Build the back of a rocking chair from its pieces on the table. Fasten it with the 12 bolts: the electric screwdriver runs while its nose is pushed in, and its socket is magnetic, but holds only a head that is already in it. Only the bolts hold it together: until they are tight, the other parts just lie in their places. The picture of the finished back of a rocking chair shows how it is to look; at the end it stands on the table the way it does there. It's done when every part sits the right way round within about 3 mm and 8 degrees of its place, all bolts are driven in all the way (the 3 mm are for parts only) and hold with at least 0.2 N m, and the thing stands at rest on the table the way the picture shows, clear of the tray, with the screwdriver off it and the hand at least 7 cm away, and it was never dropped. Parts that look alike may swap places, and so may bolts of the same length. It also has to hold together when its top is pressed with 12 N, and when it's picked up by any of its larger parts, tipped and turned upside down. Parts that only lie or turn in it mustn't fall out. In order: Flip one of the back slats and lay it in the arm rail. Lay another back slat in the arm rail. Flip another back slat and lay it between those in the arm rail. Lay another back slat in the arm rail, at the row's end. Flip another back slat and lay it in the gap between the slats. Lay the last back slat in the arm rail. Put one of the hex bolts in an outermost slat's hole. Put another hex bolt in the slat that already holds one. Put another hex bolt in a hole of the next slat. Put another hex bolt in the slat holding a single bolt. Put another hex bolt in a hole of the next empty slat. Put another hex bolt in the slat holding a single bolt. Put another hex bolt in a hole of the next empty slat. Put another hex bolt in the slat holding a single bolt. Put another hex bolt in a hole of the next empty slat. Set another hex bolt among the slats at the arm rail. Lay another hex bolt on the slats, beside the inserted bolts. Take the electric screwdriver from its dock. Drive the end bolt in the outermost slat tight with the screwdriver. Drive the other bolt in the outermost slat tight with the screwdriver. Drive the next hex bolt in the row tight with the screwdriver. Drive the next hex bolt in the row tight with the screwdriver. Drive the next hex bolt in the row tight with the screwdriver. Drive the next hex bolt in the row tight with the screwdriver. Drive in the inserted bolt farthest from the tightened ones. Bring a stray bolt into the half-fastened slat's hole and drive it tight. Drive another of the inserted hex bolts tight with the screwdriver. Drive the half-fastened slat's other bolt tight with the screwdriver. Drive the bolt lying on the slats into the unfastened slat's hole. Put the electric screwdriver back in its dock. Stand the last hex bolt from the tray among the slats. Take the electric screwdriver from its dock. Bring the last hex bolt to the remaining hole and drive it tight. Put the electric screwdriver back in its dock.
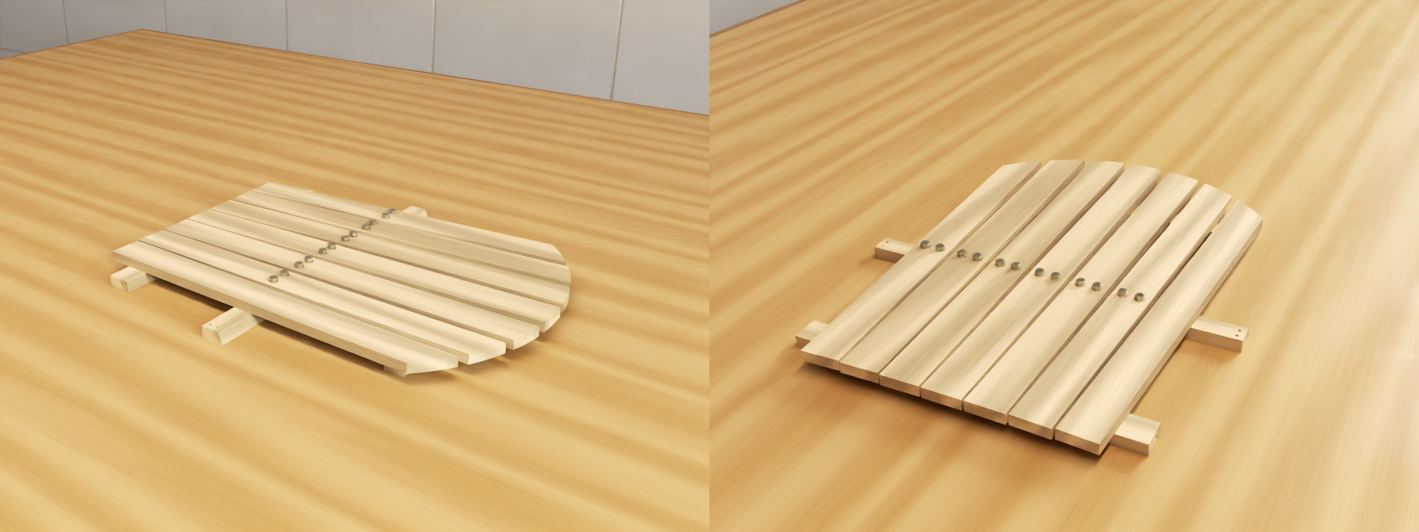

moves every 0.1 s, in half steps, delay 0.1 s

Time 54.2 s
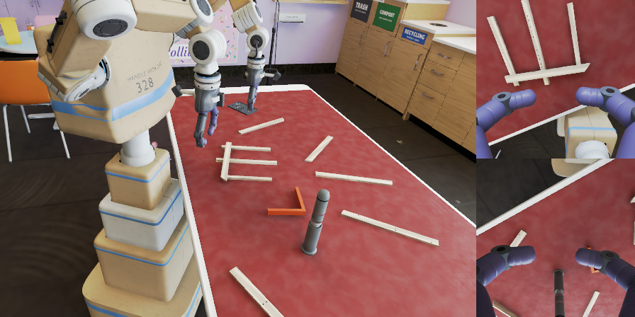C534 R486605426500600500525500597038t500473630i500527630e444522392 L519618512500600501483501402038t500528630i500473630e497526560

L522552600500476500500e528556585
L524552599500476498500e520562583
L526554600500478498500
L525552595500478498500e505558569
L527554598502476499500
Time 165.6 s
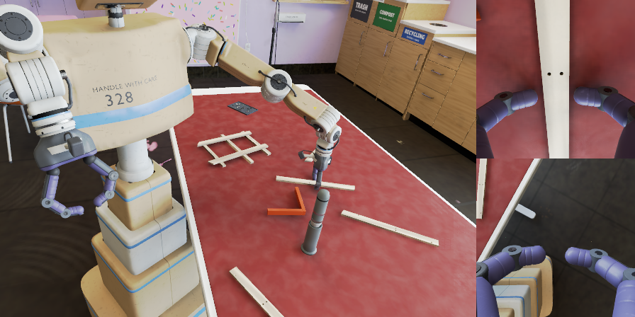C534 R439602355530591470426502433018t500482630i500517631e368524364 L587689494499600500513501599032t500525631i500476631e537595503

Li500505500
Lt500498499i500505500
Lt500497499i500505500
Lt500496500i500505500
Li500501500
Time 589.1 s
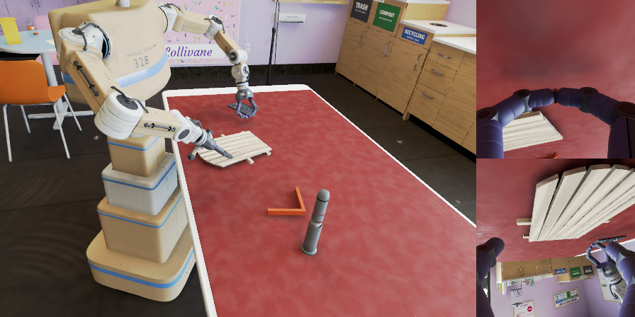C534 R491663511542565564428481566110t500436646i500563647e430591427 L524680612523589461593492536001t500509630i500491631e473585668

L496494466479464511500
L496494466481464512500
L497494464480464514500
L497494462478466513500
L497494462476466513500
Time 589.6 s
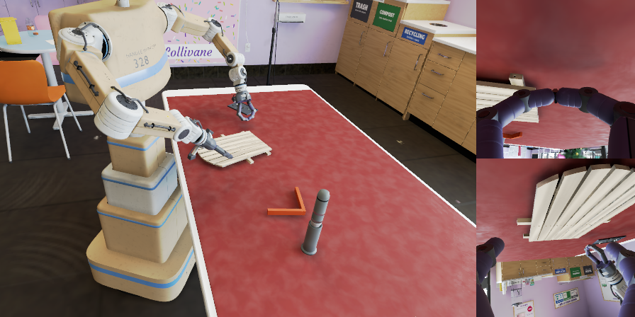C534 R491662511542565564428481566110t500436646i500563647e430591427 L524679602527584454575511565001t500509630i500491631e471588667

L496494466478466515500
L496494468478466515500
L496494466478466515500
L496494466475468516500
L496494466475468516500i500507497
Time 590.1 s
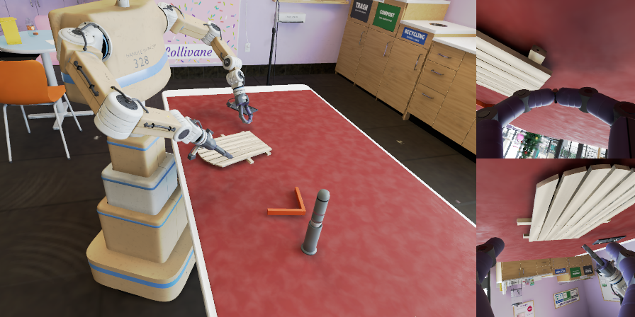C534 R491662511542565564428481566110t500436646i500563647e430591427 L524678593532578447548535580001t500509630i500491631e470593666

L496494466475468516500
L497494464475470518500
L499494465475470518500i500507496
L498494467475470518500e503516488
L496494468474470520500
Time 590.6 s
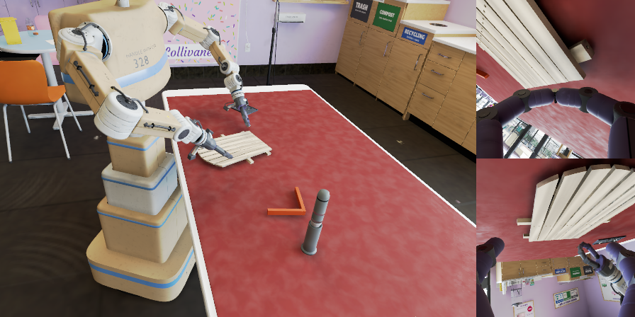C534 R491662511542565564428481566110t500436646i500563647e430591427 L524677584536571439517559579001t500509630i500491631e469598664

L496492466474472520500
L497492464474472520500
L499494465474474520500
L496494466472474520500
L496494466472474522500
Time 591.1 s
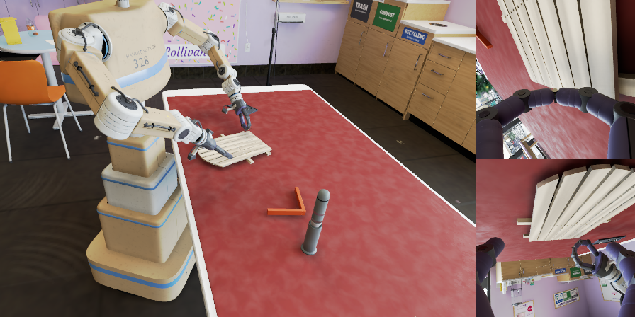C534 R491662511542565564428481566110t500436646i500563647e430591427 L524676575540563434484576563001t500509630i500491631e469603661

L496492466472476522500
L496494466472476522500
L494494466471476524500
L494494466471476524500
L497494464471478524500
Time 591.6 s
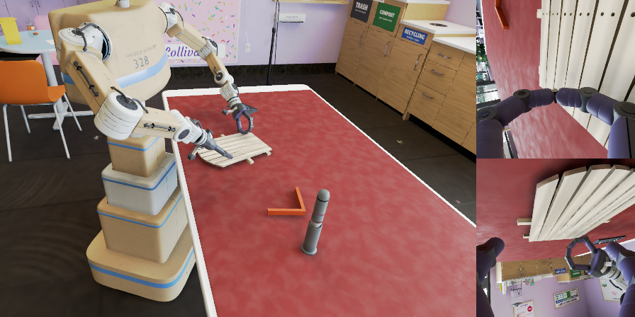C534 R491662511542565564428481566110t500436646i500563647e430591427 L523675566544554428456582535001t500509630i500491631e467609658

L497494464471480526500
L497494464471480526500
L496494466471480526500
L496496466471480526500
L496494466471482526500
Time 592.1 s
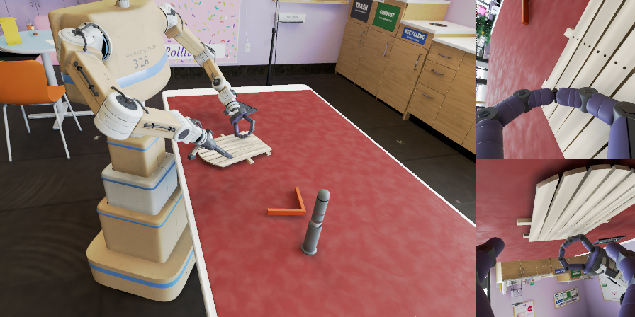C534 R491662511542565564428481566110t500436646i500563647e430591427 L523675557546546424435576507001t500509630i500491631e464617652

L496494466471482526500e494522474
L498494468471482526500
L498496467468484527500
L498496467468486527500
L498496467470486528500
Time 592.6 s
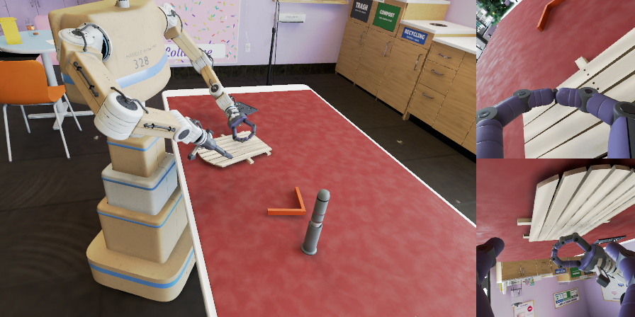C534 R491662511542565564428481566110t500436646i500563647e430591427 L523674547549535420419552473001t500509630i500491631e461623645

L498494467470486528500
L498494467468488527500
L498496467468488527500
L498496468471490526500
L497500472476492523500
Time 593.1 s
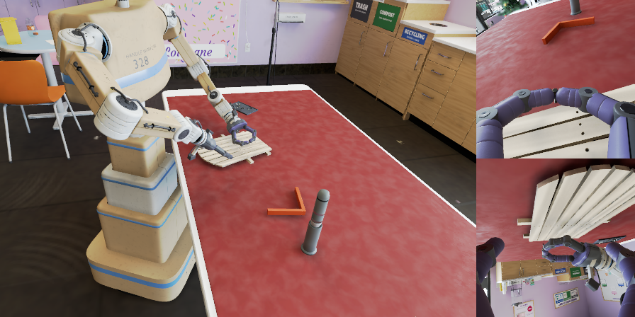C534 R491662511542565564428481566110t500436646i500563647e430591427 L523673537551525417414520453001t500509630i500491631e457629636

L497506479482494516500
L497512487489496512500
L497518495494496507500
L497522497
L496522499
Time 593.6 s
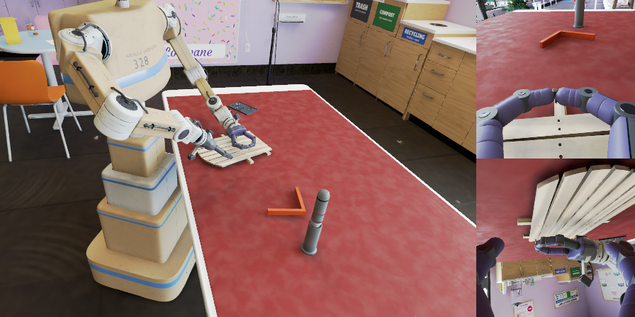C534 R491662511542565564428481566110t500436646i500563647e430591427 L523676532552520417415500447001t500509630i500491631e455632629

L498516500
L498508501
L498504501
hold
hold
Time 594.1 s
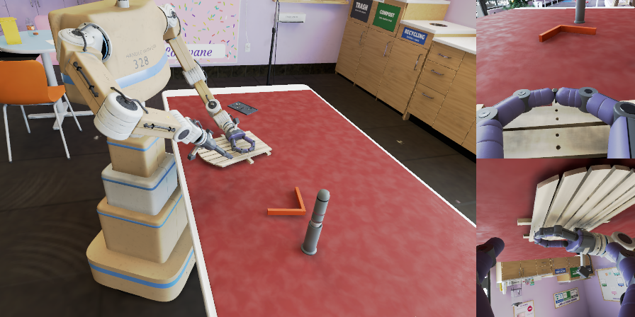C534 R491662511542565564428481566110t500436646i500563647e430591427 L522680532552520417415500447001t500509630i500491631e454633626

hold
hold
hold
hold
hold
hold
hold
hold
hold
hold
hold
hold
hold
hold
hold
Lt500496497
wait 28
L500498502
L500502502
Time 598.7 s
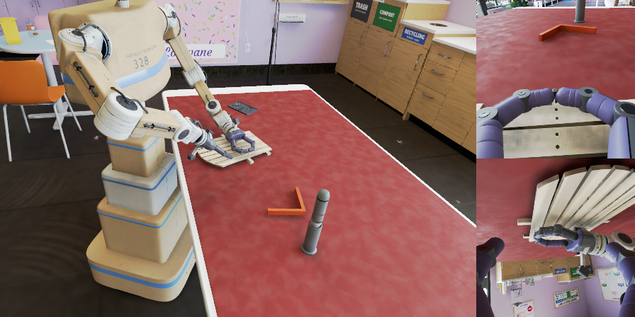C534 R491662511542565564428481566110t500436646i500563647e430591427 L522680532552520417415500447001t500509630i500491631e454633626

L498506501
L497506503
L497506503
hold
hold
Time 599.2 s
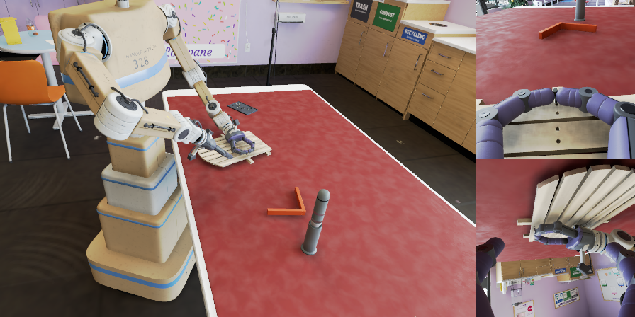C534 R491662511542565564428481566110t500436646i500563647e430591427 L522682532552520417415500447001t500509630i500491631e454634625

hold
hold
hold
hold
hold
hold
hold
hold
hold
hold
hold
hold
hold
L498498501
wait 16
L498498500
hold
hold
hold
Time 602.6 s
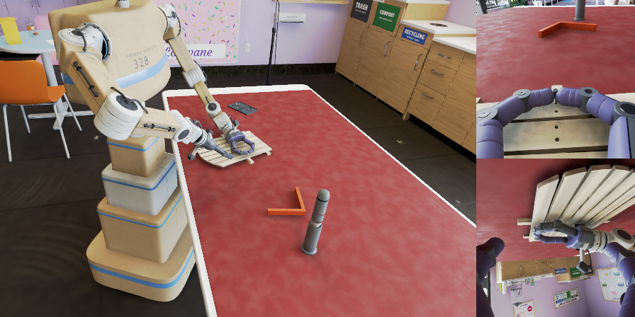C534 R491662511542565564428481566110t500436646i500563647e430591427 L522682532552520417415500447001t500509630i500491631e454634624

L498496501
hold
Li500508495
hold
hold
Li500507496
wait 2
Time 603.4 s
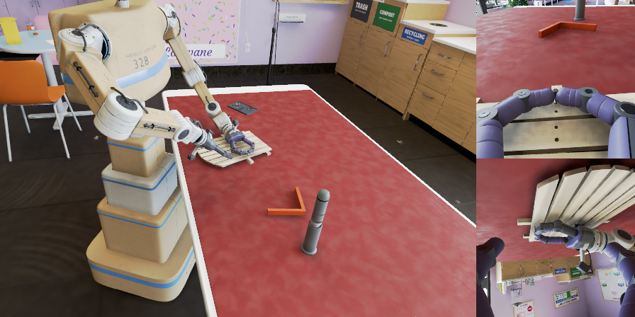C534 R491662511542565564428481566110t500436646i500563647e430591427 L522682532552520417415500447001t500509630i500491631e454634624

hold
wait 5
L500500502
L500502502
hold
hold
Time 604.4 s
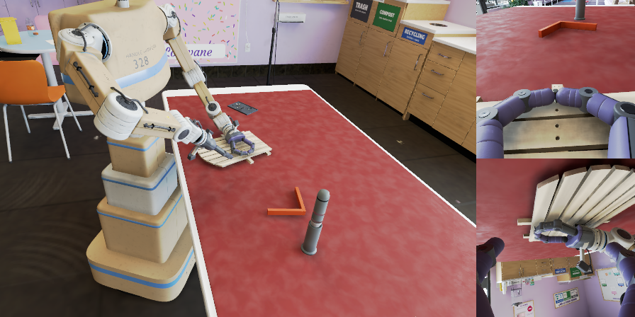C534 R491662511542565564428481566110t500436646i500563647e430591427 L522683532552520417415500447001t500509630i500492631e454634624

hold
hold
hold
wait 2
Lt500498499i500504498
Lt500499500i500501500
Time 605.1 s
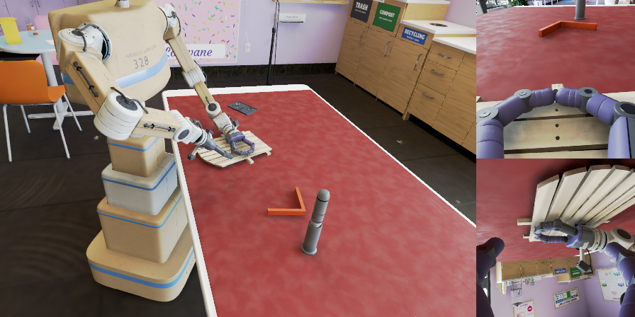C534 R491662511542565564428481566110t500436646i500563647e430591427 L522683532552520417415500447000t500508630i500492631e454634624

Lt500502500i500498500
Lt500504500i500496500
hold
Lt500502500
hold
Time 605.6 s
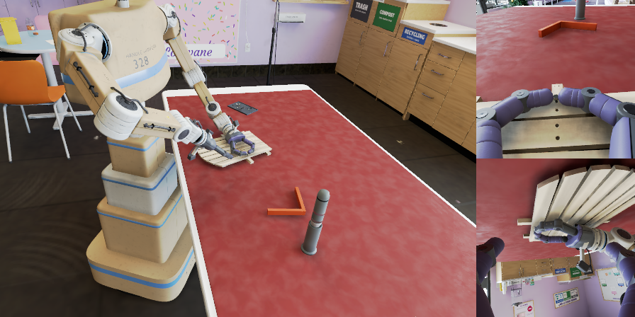C534 R491662511542565564428481566110t500436646i500563647e430591427 L522683532552520417415500447006t500512630i500489631e454634624

hold
Lt500502500i500498500
hold
hold
hold
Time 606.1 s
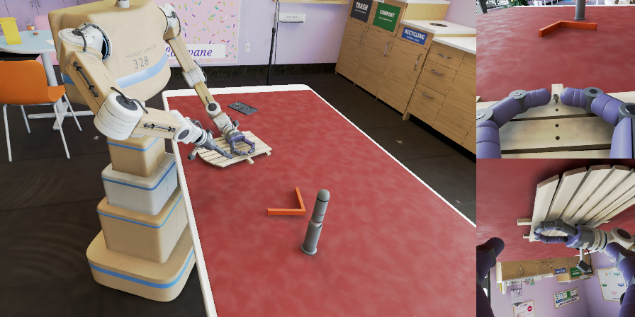C534 R491662511542565564428481566110t500436646i500563647e430591427 L522683532552520417415500447010t500513630i500487631e454634624

Lt500503500i500497500
hold
hold
hold
L497494503
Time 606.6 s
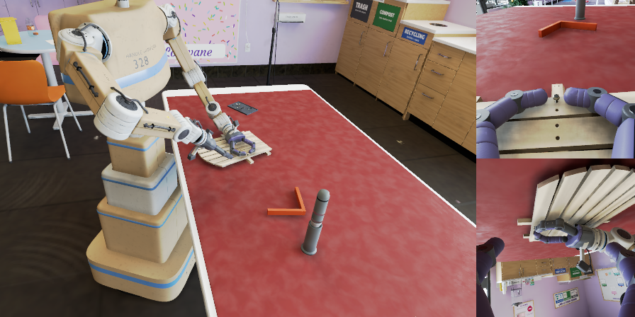C534 R491662511542565564428481566110t500436646i500563647e430591427 L522683532552520417415500447016t500516630i500484631e454634624

L494486509
L492482515
L490480516
L493484513
L494490507
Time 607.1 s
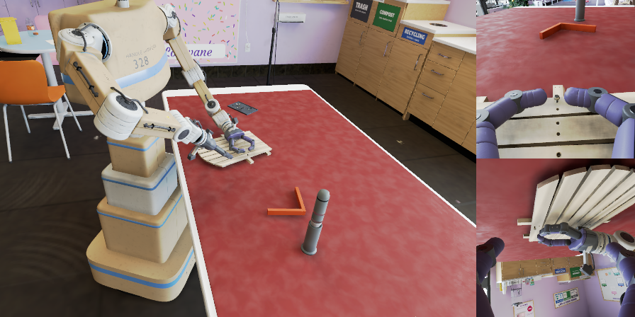C534 R491662511542565564428481566110t500436646i500563647e430591427 L521680535552520417415500447016t500517630i500484631e453633628

hold
hold
hold
hold
hold
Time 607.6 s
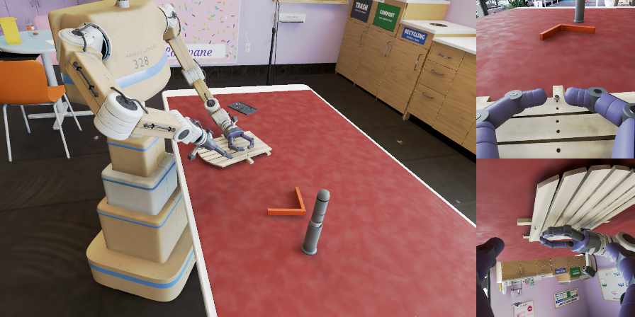C534 R491662511542565564428481566110t500436646i500563647e430591427 L520679535552520417415500447016t500517630i500484631e453633630

hold
hold
hold
hold
hold
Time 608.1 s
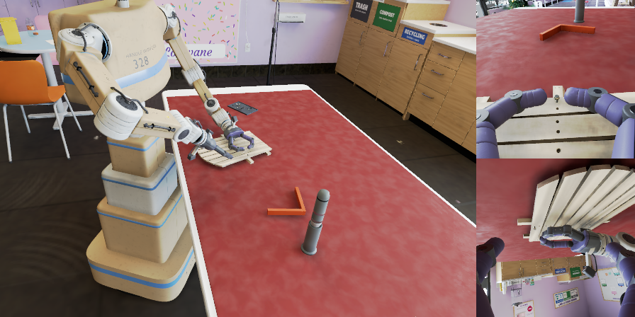C534 R491662511542565564428481566110t500436646i500563647e430591427 L520679535552520417415500447016t500517630i500484631e453633630

hold
hold
hold
hold
hold
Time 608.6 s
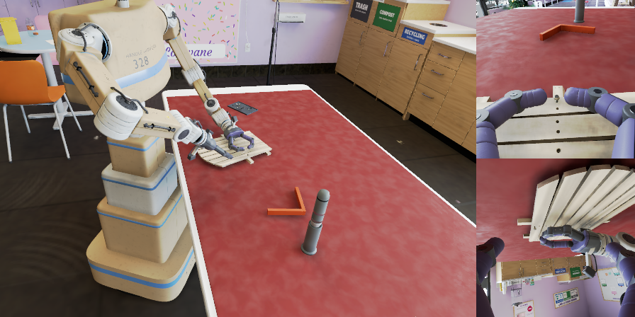C534 R491662511542565564428481566110t500436646i500563647e430591427 L520679535552520417415500447016t500517630i500484631e453633630

hold
hold
hold
hold
hold
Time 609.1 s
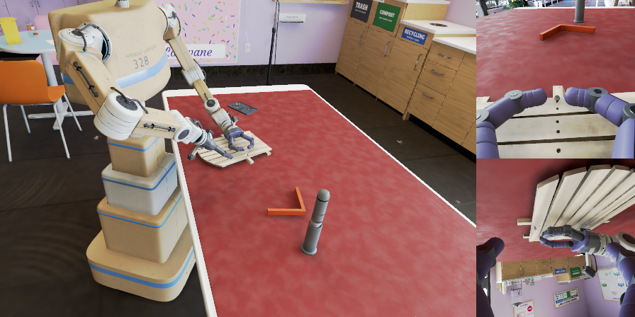C534 R491662511542565564428481566110t500436646i500563647e430591427 L520679535552520417415500447016t500517630i500484631e453633630

hold
hold
hold
hold
hold
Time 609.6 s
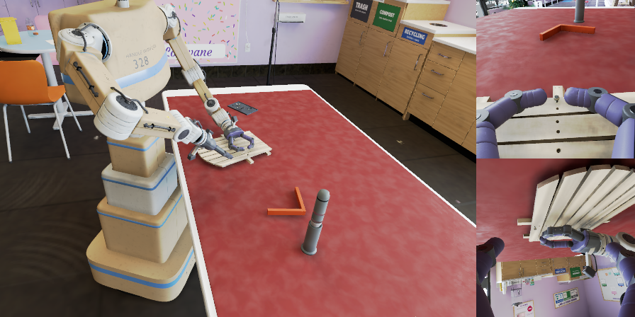C534 R491662511542565564428481566110t500436646i500563647e430591427 L520679535552520417415500447016t500517630i500484631e453633630

hold
hold
hold
hold
hold
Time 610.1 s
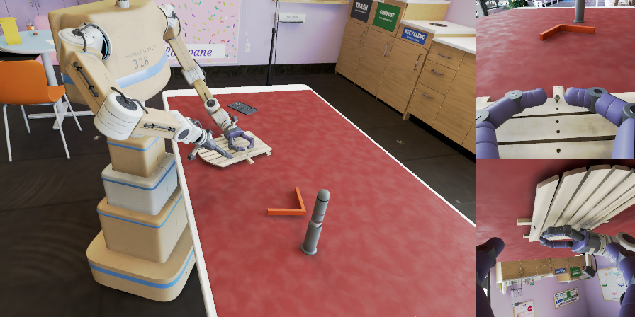C534 R491662511542565564428481566110t500436646i500563647e430591427 L520679535552520417415500447016t500517630i500484631e453633630

hold
hold
hold
hold
hold
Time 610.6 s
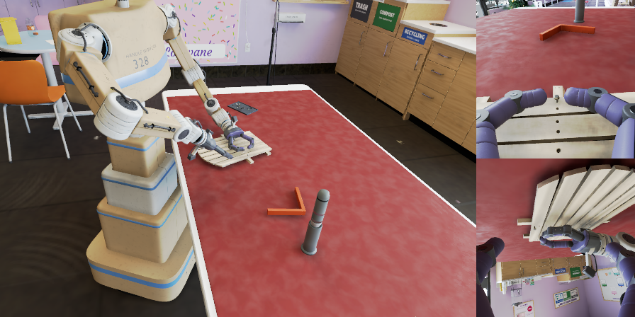C534 R491662511542565564428481566110t500436646i500563647e430591427 L520679535552520417415500447016t500517630i500484631e453633630

hold
hold
hold
hold
hold
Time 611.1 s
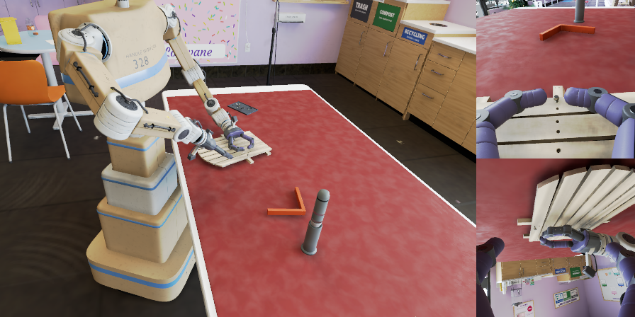C534 R491662511542565564428481566110t500436646i500563647e430591427 L520679535552520417415500447016t500517630i500484631e453633630

hold
hold
hold
hold
hold
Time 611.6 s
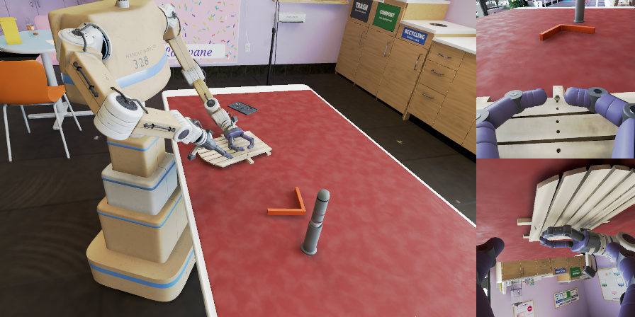C534 R491662511542565564428481566110t500436646i500563647e430591427 L520679535552520417415500447016t500517630i500484631e453633630

hold
hold
hold
hold
hold
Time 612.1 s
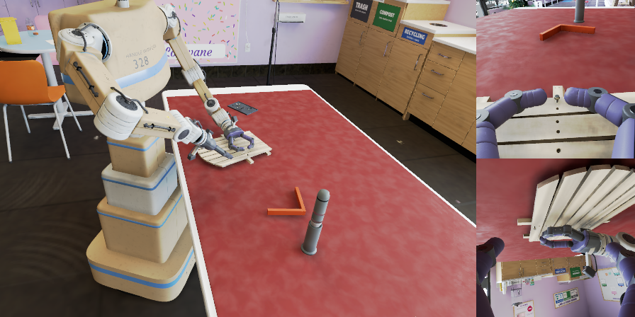C534 R491662511542565564428481566110t500436646i500563647e430591427 L520679535552520417415500447016t500517630i500484631e453633630

hold
hold
hold
hold
hold
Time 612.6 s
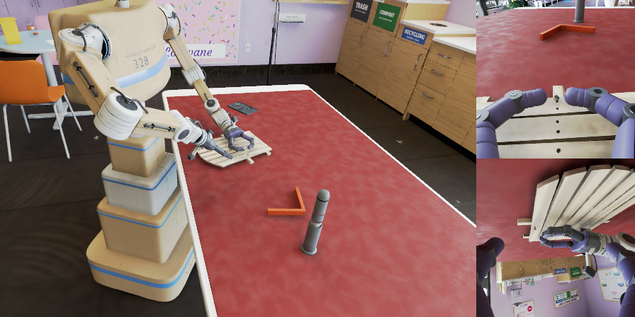C534 R491662511542565564428481566110t500436646i500563647e430591427 L520679535552520417415500447016t500517630i500484631e453633630

hold
hold
hold
hold
hold
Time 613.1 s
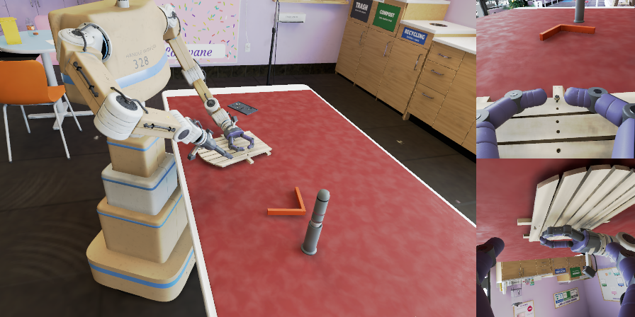C534 R491662511542565564428481566110t500436646i500563647e430591427 L520679535552520417415500447016t500517630i500484631e453633630

hold
hold
hold
hold
hold
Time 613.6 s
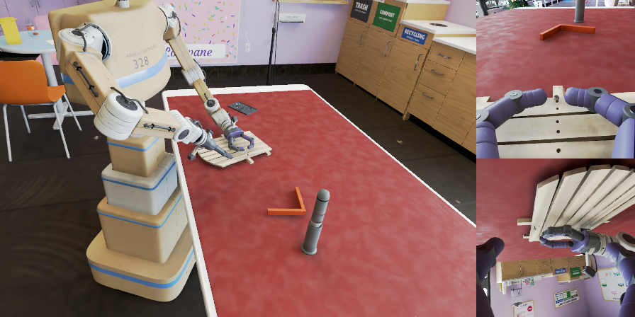C534 R491662511542565564428481566110t500436646i500563647e430591427 L520679535552520417415500447016t500517630i500484631e453633630

hold
hold
hold
L500496502500502498500
L498494510506504493500e512490509
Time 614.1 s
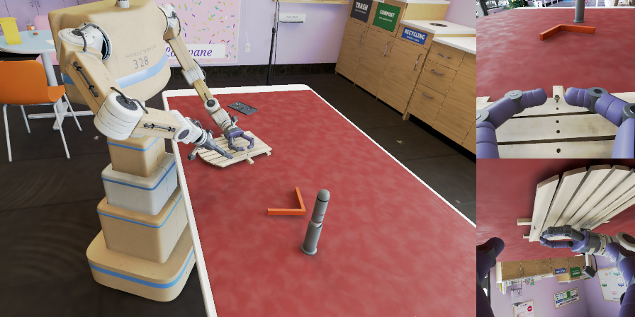C534 R491662511542565564428481566110t500436646i500563647e430591427 L520679535552520417415500447016t500517630i500484631e453633630

L498492518516504486500
L498486532530508472500
L499484545542514463500t500499501i500501500
L498480557553520454500
L498478564559524447500t500498500i500501499
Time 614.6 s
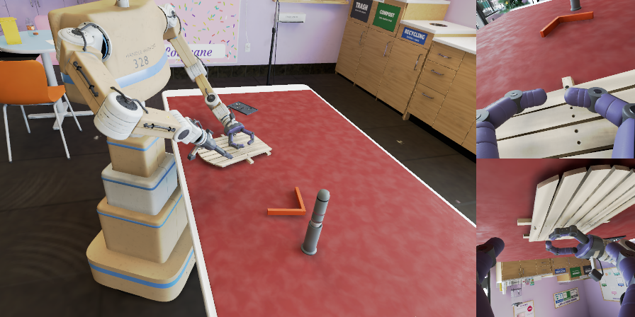C534 R491663511542565564428481566110t500436646i500563647e430591427 L520678542551527418414526455016t500517630i500484631e456629638

L499476568561530445500t500499500i500501500
L499476568563534448500t500499499e536436563
L498476564562536450500t500498498i500504498
L500478564560538449500t500497498i500505497
L498480565560542451500t500497498i500506497
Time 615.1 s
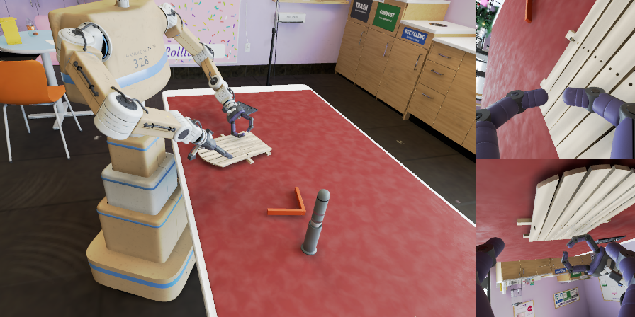C534 R491663511542565564428481566110t500436646i500563647e430591427 L520673560548548426435576507012t500514630i500486630e463614656

L498482565559546455500t500498500i500503499
L498484565558548457500t500498500i500503500
L500486566558550459500t500502502i500497503
L500488566557554461500t500502502
L500490564554556464500t500501501i500497502e512450518
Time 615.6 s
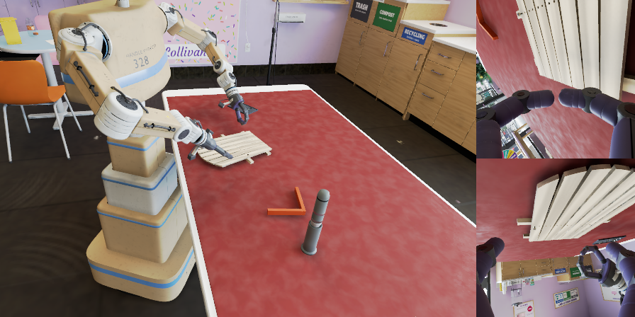C534 R491662511542565564428481566110t500436646i500563647e430591427 L521669578543566438486573567004t500511629i500491629e466599667

L500492566554562466500
L498494565553562468500
L498494565553564470500
L499494562551566472500
L501496560550568475500
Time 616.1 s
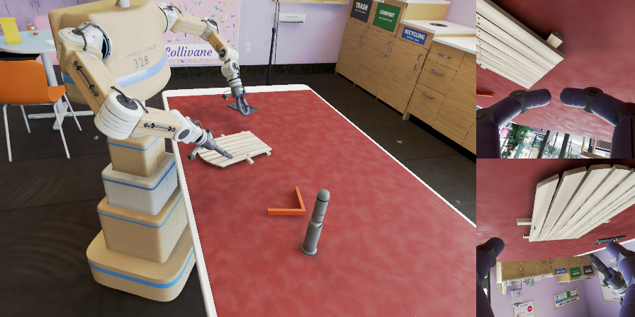C534 R491662511542565564428481566110t500436646i500563647e430591427 L520668594537579451541534585008t500513630i500488630e467588671

L499500562549570479500
L497504559546572483500
L500504558546574483500
L499506562545576487500
L496508565542578490500
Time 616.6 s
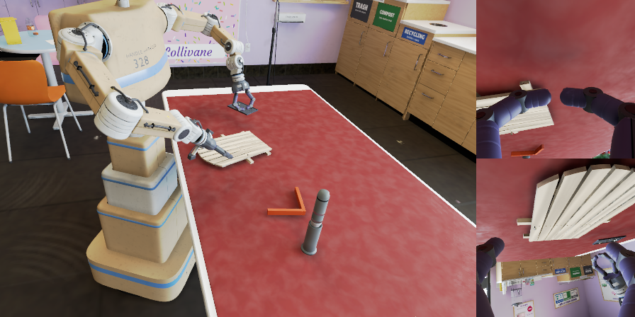C534 R491662511542565564428481566110t500436646i500563647e430591427 L521669612527591469591487539008t500513630i500488630e468582672

L496510563539580491500
L496512563538580495500e518488488
L498514565537580499500
L500514564535580501500
L499516562532582504500
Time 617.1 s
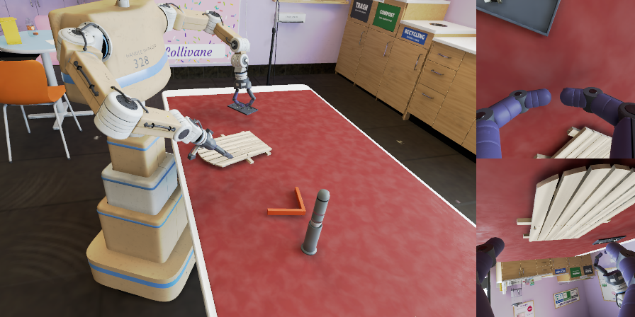C534 R491662511542565564428481566110t500436646i500563647e430591427 L520673630516598487591480462008t500513630i500488630e471579670

L497516559531582508500
L497516561531582510500
L498516564526580513500
L497516559523574514500
L500512549519564513500
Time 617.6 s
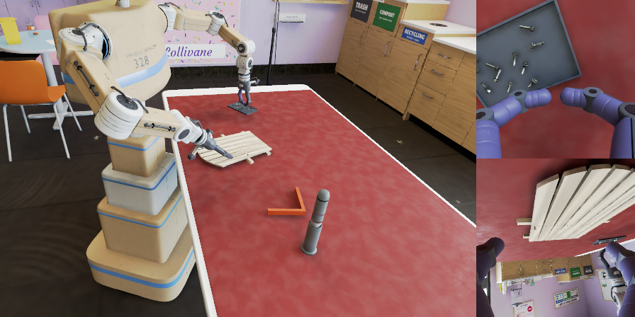C534 R491662511542565564428481566110t500436646i500563647e430591427 L519678648505600505540503408008t500513630i500488630e476579666

L499508535514548510500
L498504524511530507500
L497500512505514503500
hold
hold
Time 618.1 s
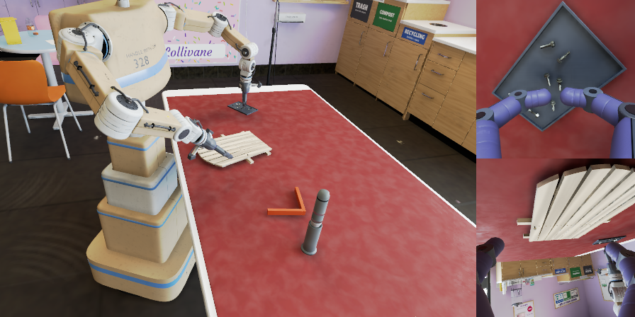C534 R491662511542565564428481566110t500436646i500563647e430591427 L519681657500599515502515401008t500513630i500488630e479580662

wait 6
L498496500
hold
L499496498500502500500
hold
hold
